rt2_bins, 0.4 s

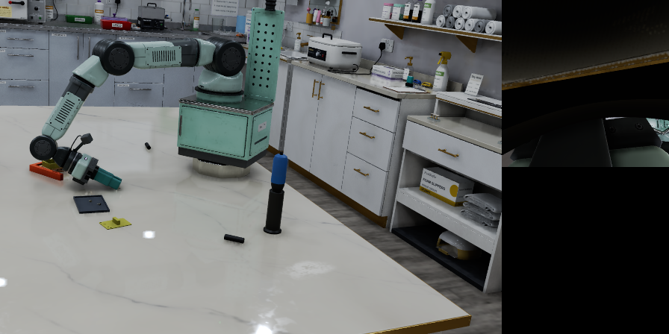R 372 -175 18, -42 80 -42, -89 -46 0, 8. Camera 1778 732 598, -90 -32 -29, -36 93 10

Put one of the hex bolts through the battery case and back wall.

0 128 128 130 128 128 128 254
